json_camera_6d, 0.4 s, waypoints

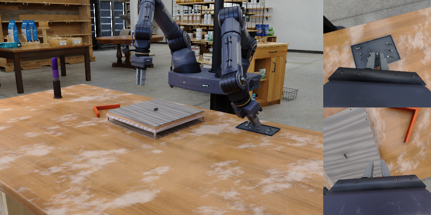R -97 -115 1445, -7 98 21, -55 -21 81, 21. L 374 62 1249, 54 68 49, 47 24 -85, 13. Base. Camera 431, 0 -96 -27
{"right": {"position": [-0.097, -0.115, 1.445], "rotation": [-0.830, 0.062, -0.554, -0.554, -0.209, 0.806], "gripper": 0.021}, "left": {"position": [0.374, 0.062, 1.249], "rotation": [0.698, -0.691, 0.186, 0.469, 0.245, -0.849], "gripper": 0.013}, "base": [0.000, 0.000, 0.000]}

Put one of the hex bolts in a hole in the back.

{"right": {"position": [-0.097, -0.115, 1.445], "rotation": [-0.830, 0.062, -0.554, -0.554, -0.209, 0.806], "gripper": 0.021}, "left": {"position": [0.375, 0.073, 1.253], "rotation": [0.712, -0.684, 0.158, 0.433, 0.251, -0.866], "gripper": 0.013}, "base": [0.000, 0.000, 0.000]}
